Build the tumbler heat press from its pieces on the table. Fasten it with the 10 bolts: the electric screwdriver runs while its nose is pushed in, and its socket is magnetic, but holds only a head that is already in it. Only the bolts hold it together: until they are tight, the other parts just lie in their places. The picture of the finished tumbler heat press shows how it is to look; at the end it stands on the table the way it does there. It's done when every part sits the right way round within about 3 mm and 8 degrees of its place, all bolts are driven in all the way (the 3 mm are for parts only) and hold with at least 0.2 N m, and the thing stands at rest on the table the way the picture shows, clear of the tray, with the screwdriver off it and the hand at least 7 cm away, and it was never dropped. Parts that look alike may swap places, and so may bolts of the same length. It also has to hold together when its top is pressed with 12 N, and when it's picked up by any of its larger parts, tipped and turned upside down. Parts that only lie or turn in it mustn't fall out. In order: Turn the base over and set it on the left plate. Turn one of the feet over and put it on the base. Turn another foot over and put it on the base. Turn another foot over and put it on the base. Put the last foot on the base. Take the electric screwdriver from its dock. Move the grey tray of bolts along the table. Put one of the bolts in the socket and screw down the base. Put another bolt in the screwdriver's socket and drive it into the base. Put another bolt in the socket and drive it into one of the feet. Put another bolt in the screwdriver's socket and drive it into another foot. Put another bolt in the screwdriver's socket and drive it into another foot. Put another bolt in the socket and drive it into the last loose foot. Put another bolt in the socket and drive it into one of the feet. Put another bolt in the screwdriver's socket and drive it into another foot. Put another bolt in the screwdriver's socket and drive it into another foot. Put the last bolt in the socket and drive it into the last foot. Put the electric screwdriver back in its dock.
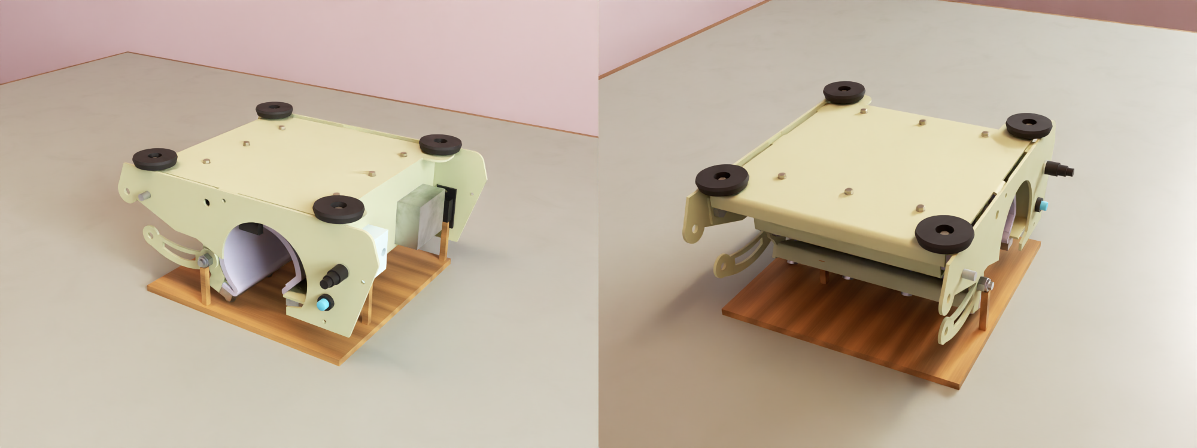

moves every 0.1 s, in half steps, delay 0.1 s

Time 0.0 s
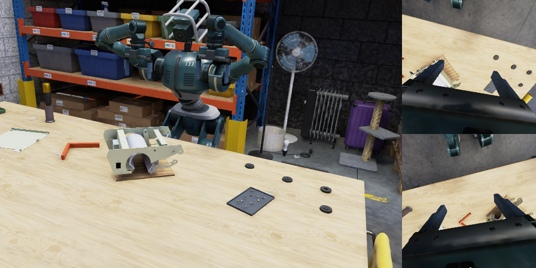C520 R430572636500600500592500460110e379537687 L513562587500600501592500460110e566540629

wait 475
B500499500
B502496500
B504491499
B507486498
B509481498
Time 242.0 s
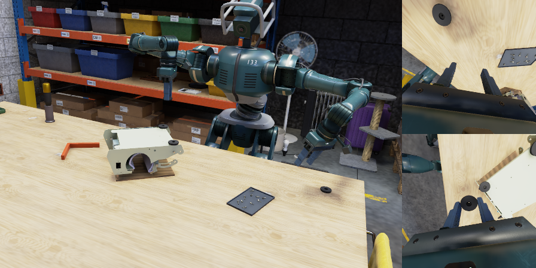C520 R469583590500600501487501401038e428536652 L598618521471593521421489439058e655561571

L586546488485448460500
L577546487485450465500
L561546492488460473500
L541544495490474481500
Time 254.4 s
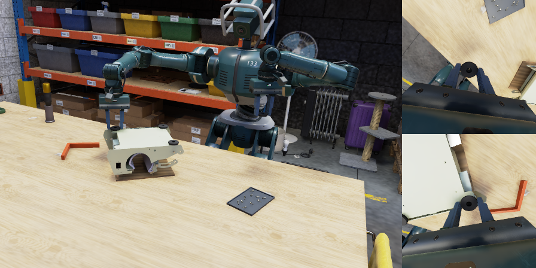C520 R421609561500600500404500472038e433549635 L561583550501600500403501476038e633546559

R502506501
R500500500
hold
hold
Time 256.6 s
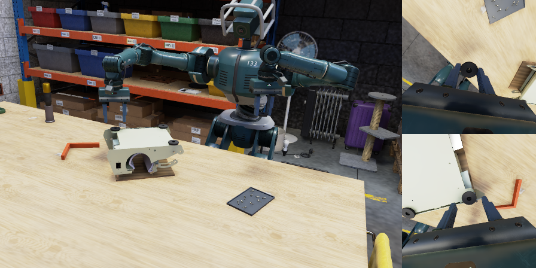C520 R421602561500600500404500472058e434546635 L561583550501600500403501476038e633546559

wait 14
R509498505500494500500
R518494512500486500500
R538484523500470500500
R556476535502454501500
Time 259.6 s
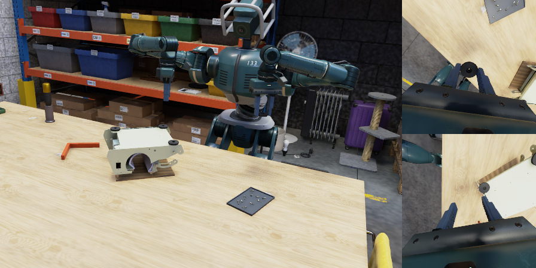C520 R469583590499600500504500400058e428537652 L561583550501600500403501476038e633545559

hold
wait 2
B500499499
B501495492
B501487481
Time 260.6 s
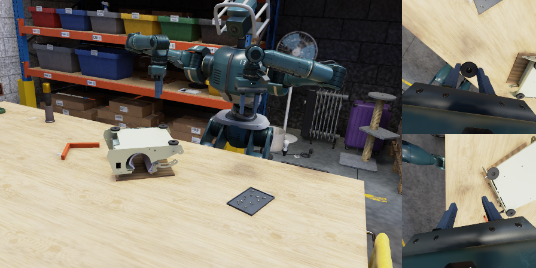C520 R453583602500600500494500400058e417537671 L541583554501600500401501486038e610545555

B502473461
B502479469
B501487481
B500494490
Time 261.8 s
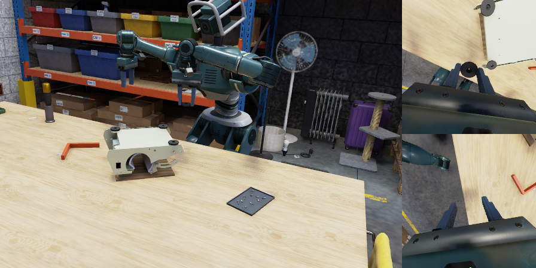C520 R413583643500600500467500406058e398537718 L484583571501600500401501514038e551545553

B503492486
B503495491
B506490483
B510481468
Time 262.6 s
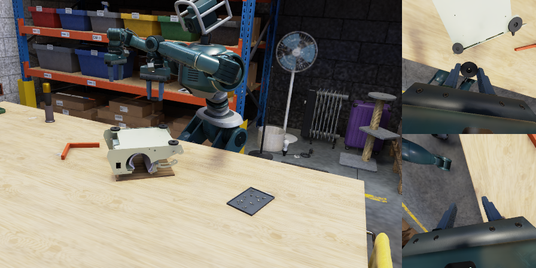C520 R395583666500600501452500412058e392537740 L453583584501600500404501530038e520545554

B509483472
B504493486
hold
hold
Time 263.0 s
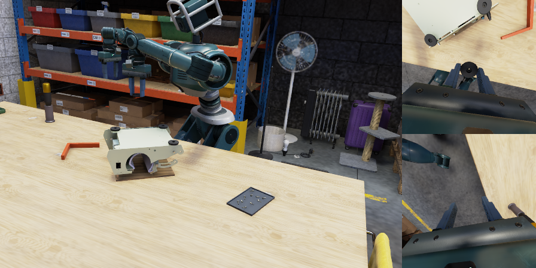C520 R386583680500600500444500417058e390537754 L437583594501600500407501538038e500545558

hold
hold
hold
hold
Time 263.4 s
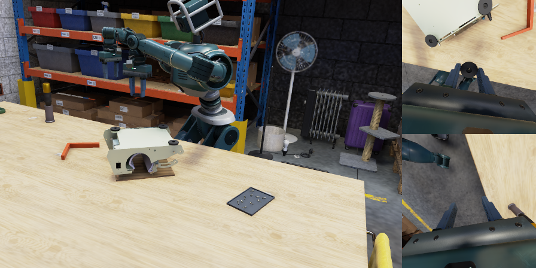C520 R387583680500600501445500417058e390537754 L437583593501600500407501538038e501545558

hold
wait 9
L501502494
L500504484
L500510462
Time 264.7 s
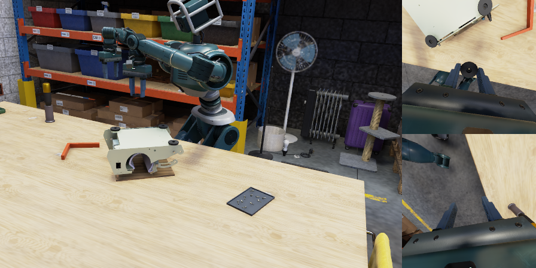C520 R387583680500600501445500417058e390537754 L438583592501600500407501538038e501546558

L500516436
L500522416
L501524402
L500526395
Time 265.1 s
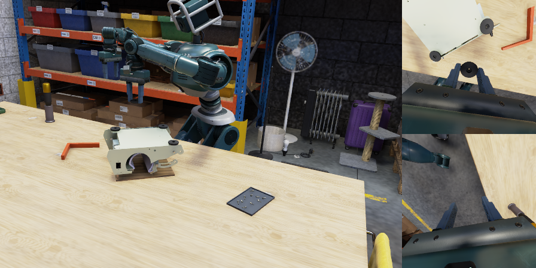C520 R387583680500600501445500417058e390537754 L438587578501600500407501538038e506548556

L499528397
L497528396
L498526394
L499524393
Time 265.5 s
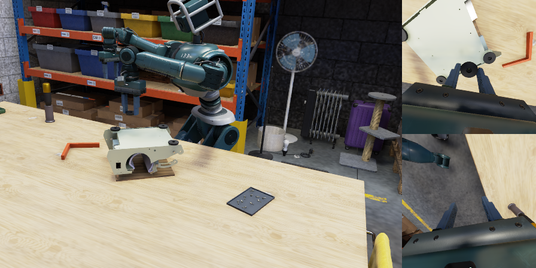C520 R387583680500600501445500417058e390537754 L437593556501600501407500538038e510552555

L500526395
L499528402
L499530406e478502502
L497532421
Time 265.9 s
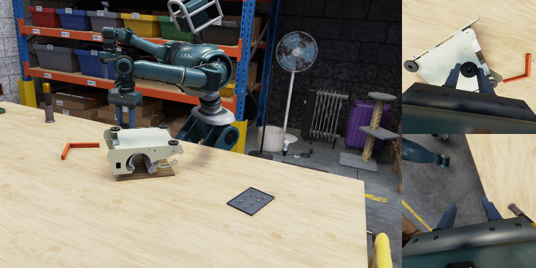C520 R387583680500600501445500417058e390537754 L438599534501600501407500538038e509554555

L499534443
L499530468
L499522486
L497512496
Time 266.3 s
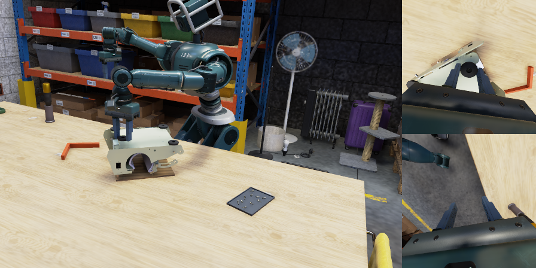C520 R387583680500600501445500417058e390537754 L438606523500600500407500538038e505556556

L498506499
hold
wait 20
L498500499
L497502496
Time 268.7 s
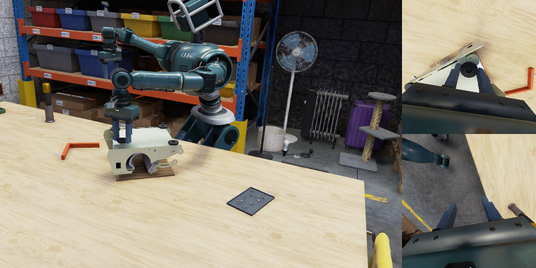C520 R387583680500600501445500417058e390537754 L437606523500600500407500538038e505556556

L498504492
L499504490
L497504489
L496506491
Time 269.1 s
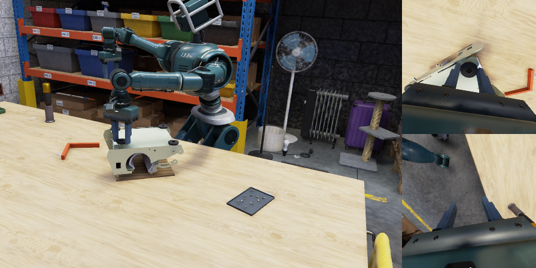C520 R387583680500600501445500417058e390537754 L437607522500600500407500538038e504556556

L496504491
L497502489
L497502489
L496504491
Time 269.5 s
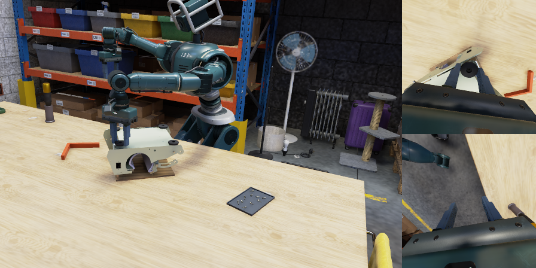C520 R387583680500600501445500417058e390537754 L436608519500600500407500538038e501557556

L496504491
L495502488
L497504489
L498506492
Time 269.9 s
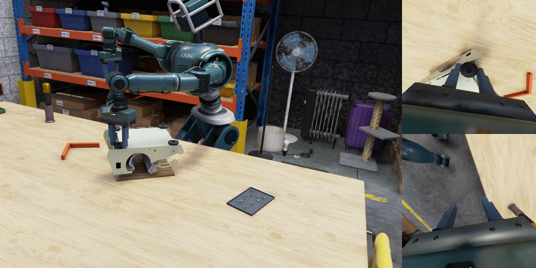C520 R387583680500600501445500417058e390537754 L435608517500600500407500538038e498557557

L499506497
L500506500
L500506500
L500500500
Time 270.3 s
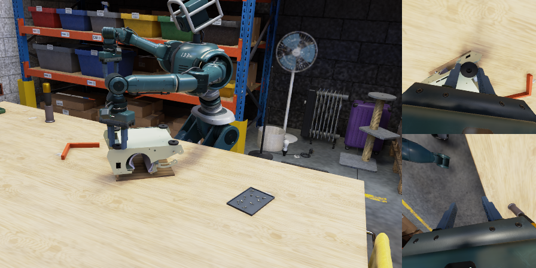C520 R387583680500600501445500417058e390537754 L435610517500600500407500538038e498557557

hold
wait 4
L500500500500500500520
hold
hold
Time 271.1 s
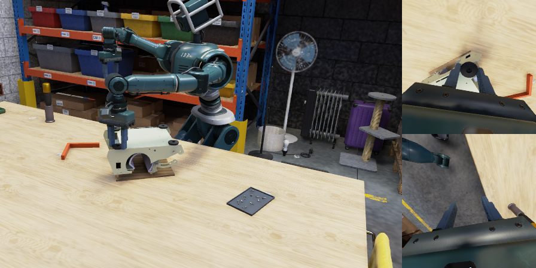C520 R387583680500600501445500417058e390537754 L435610517500600500407500538046e498557557

hold
hold
L500496500
L500490500
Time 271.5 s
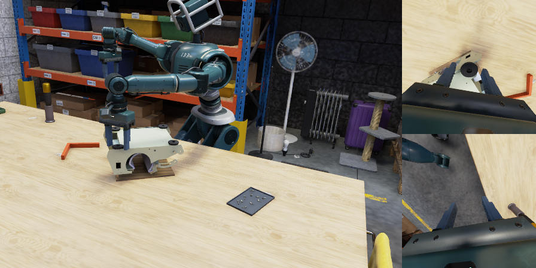C520 R387583680500600501445500417058e390537754 L435610517500600500407500538058e498557557

L502480501
L502474501
L501472498
L501474498
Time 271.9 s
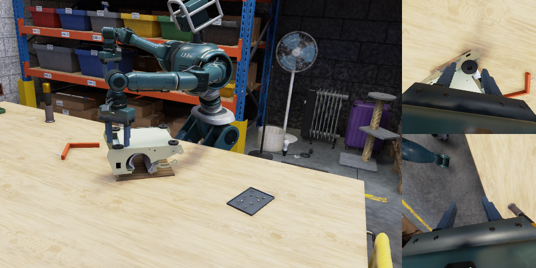C520 R387583680500600501445500417058e390537754 L435605517500600500407500538058e498555557

L500480500
hold
hold
hold
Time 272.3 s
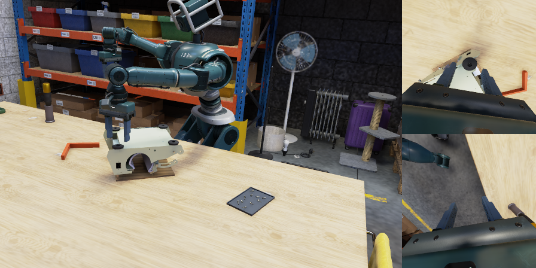C520 R387583680500600501445500417058e390537754 L435602517500600500407500538058e498554557

hold
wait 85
L500504500
L498510499
L498520499
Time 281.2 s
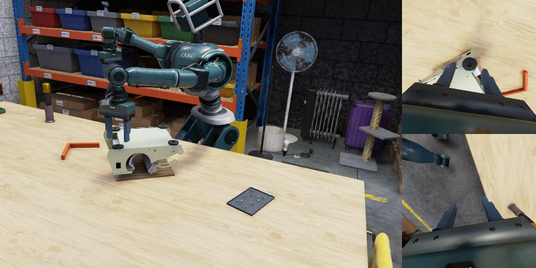C520 R387583680500600501445500417058e390537754 L435603517500600500407500538058e498555557

L498526499
L498524499
L500520500
L500516500
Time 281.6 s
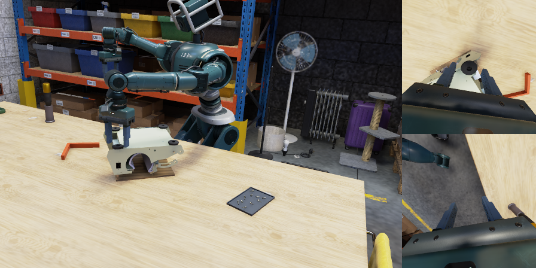C520 R387583680500600501445500417058e390537754 L435607516500600500407500538058e498556557

L500512500
L498506499
hold
hold
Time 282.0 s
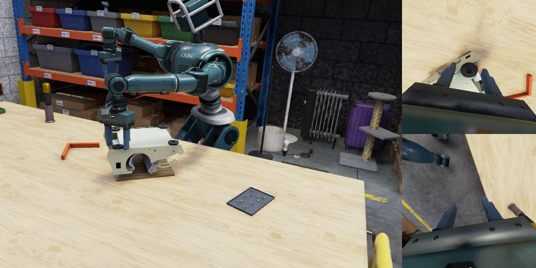C520 R387583680500600501445500417058e390537754 L435609516500600500407500538058e498557557

L500500500500500500489
hold
hold
hold
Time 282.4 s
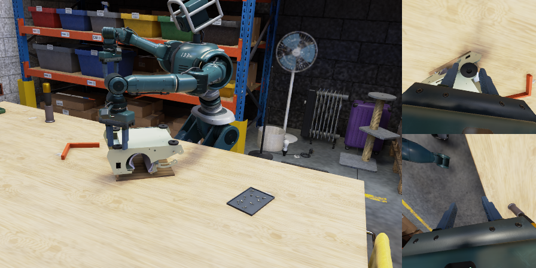C520 R387583680500600501445500417058e390537754 L435610516500600500407500538047e498557557

L500500500500500500460
L500500500500500500460
L500500500500500500490
L500500500500500500490
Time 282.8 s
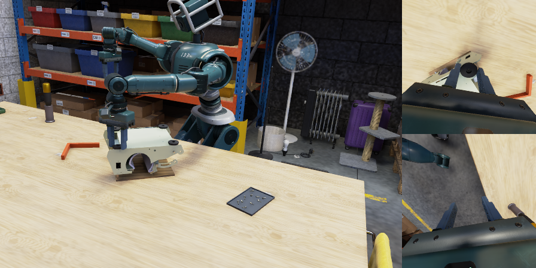C520 R387583680500600501445500417058e390537754 L435610516500600500407500538038e498557557

L500500500500500500490
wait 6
L500498500
L499496502
L499492502
L500490500
hold
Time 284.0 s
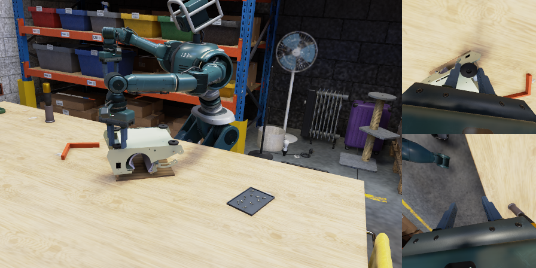C520 R387583680500600501445500417058e390537754 L435608517500600500407500538038e498557557

L500498500
hold
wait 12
L501500503
L503500506
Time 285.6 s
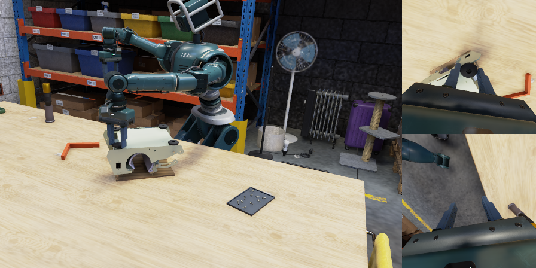C520 R387583680500600501445500417058e390537754 L435608517500600500407500538038e498557557

L503502506
L504504505
L503508504
L502508501
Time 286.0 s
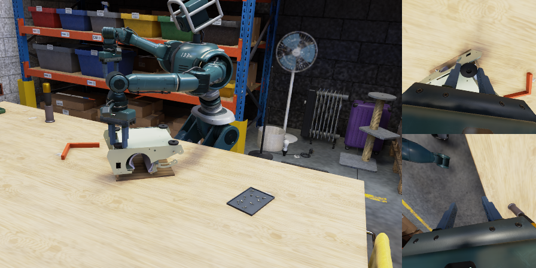C520 R387583680500600501445500417058e390537754 L436609518500600500407500538038e500557557

L500508500
L500506500
L500500500
hold
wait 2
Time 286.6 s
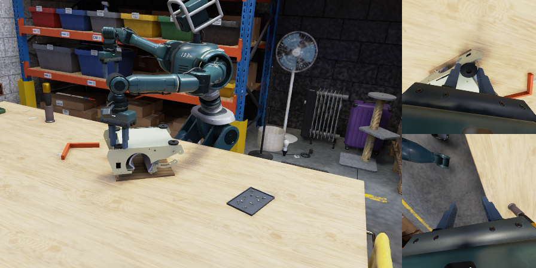C520 R387583680500600501445500417058e390537754 L436610518500600500407500538038e500558557

hold
hold
L500500500500500500520
hold
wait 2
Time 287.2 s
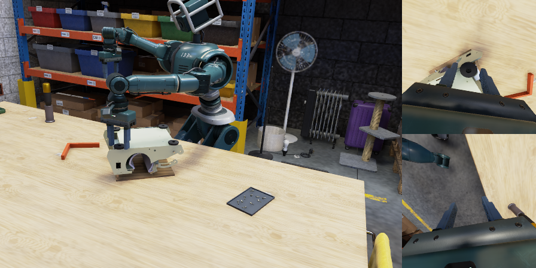C520 R387583680500600501445500417058e390537754 L436610518500600500407500538056e500558557

hold
L500496500
L500490500
L502482501
L502476501
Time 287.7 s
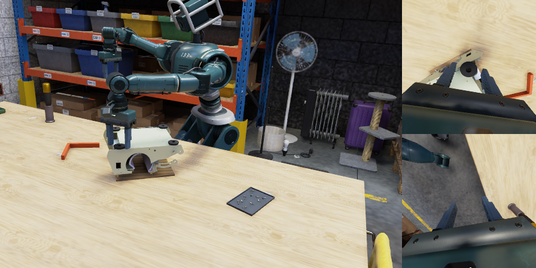C520 R387583680500600501445500417058e390537754 L436608518500600500407500538058e500557557

L501474498
L500474500
L498480499
hold
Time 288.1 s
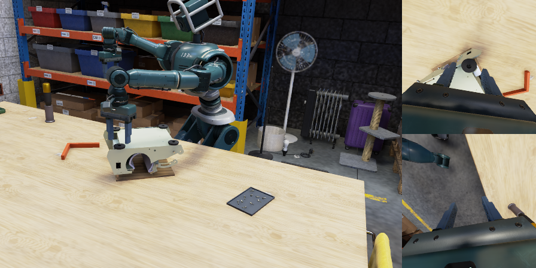C520 R387583680500600501445500417058e390537754 L436603518500600500407500538058e499555557

L500498500
hold
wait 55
R497500501500502500500 L501498503
R486504504500506500500 L500494513
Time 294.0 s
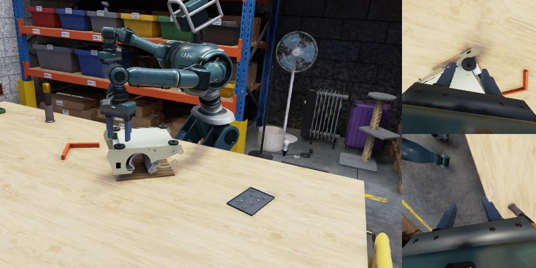C520 R387583680500600501445500417058e390537754 L436602518500600500407500538058e499555557

R471508512500514500500 L501484528
R449512522500524500500 L501470548
R432514529500534500500 L501462564
R418514533500542500500 L503460579
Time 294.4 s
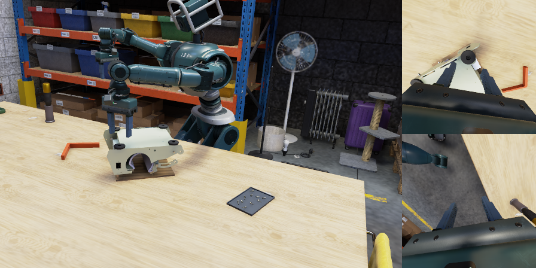C520 R379585683500600501434501425058e390539757 L436598525500600500407500538058e504553556

R412510536500546500500 L505464591
R406508535500546500500 L505474600
R403506536500546500500 L503484604
R401510535499548502500e496500491 L502488606
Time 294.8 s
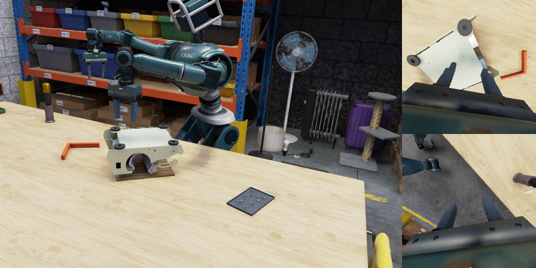C520 R362587689501600500415501447058e390541758 L437591542500600499407500538058e509552555

R403516536501548503500 L501486607
R411528534501546503500 L502484606
R420540529500544500500 L503484604
R436542522500538500500 L502482606
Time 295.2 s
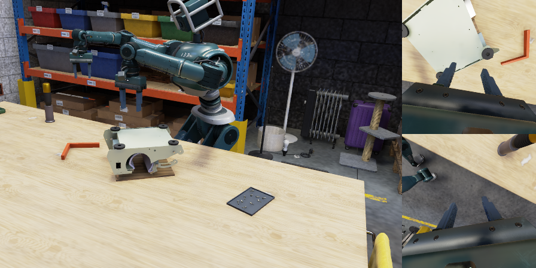C520 R340592698501600500401501483058e388543754 L437588567500600499407501538058e508551555

R454536514501528503500 L501480603e473482508
R473524508501516503500e495508488 L500480591
R486512504499508502500 L500482575
R494502499 L500486555503502499500
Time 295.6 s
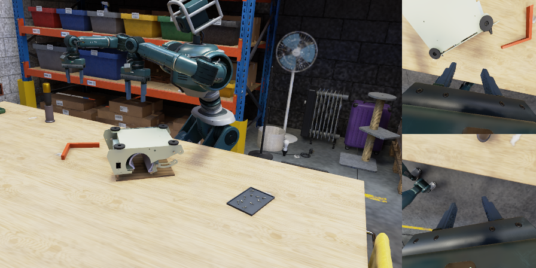C520 R331598701501600500400501501058e387545751 L437584587501600499407501538058e503546557

L501494535
hold
R500500500 L500498504
hold
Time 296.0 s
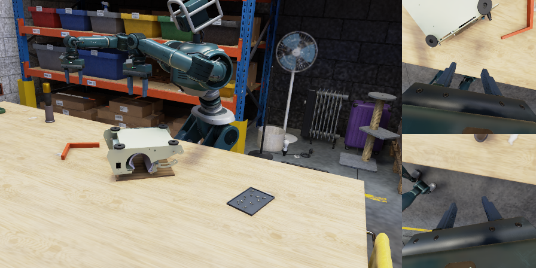C520 R331599701500600500400500502058e387546751 L438583593501600500408501538058e501546558

hold
hold
R502494501 L500496500
R502482501e500482500 L500484500
R500466500e501464498 L500466500e500468500
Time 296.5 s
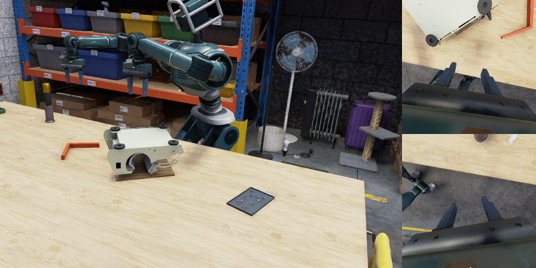C520 R331598701500600500400500502058e387546751 L438582593501600500408501538058e501546558

R499452497e499450497 L500452500e500454500
R500444500e498442499 L500444500e501444498
R500440500e497436501 L500438500e501436498
R500438500e497436501 L500438500e499436497
